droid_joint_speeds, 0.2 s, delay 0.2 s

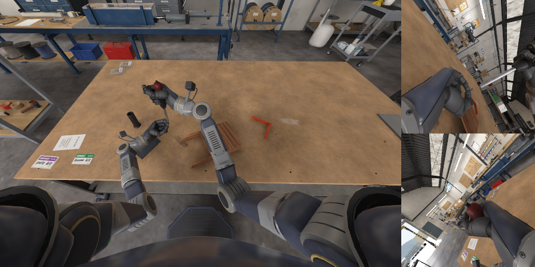R joints -38 34 13 81 63 -45 28, 505 219 376, -23 97 3, 97 23 7, 0, tips 35 66 102, 20 38 68, 6 37 68, -9 32 63, -22 31 61. L joints 6 17 27 60 92 -85 -10, 521 155 169, 0 -98 18, -100 0 0, 0, tips 18 -41 106, 19 -54 107, 7 -45 63, -11 -43 56, -22 -42 51. Torso joints 608. Base. Head 0 55. Camera 106 1 698, 57 0 -82, 0 -100 0

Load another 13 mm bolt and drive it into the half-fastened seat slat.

[0.00, 0.00, 0.00, -0.02, 0.01, 0.01, -0.02, 1.00, 0.000, 0.000, 0.000, 0.000, 0.000, 0.000, 0.000, 0.000, 0.000, 0.000, 0.000, 0.000, 0.000, 0.000, 0.000, 0.00, 0.00, 0.00, 0.00, 0.00, 0.00, 0.00, 1.00, 0.000, 0.000, 0.000, 0.000, 0.000, 0.000, 0.000, 0.000, 0.000, 0.000, 0.000, 0.000, 0.000, 0.000, 0.000, 0.000, 0.000, 0.000, 0.00, 0.00, 0.00]
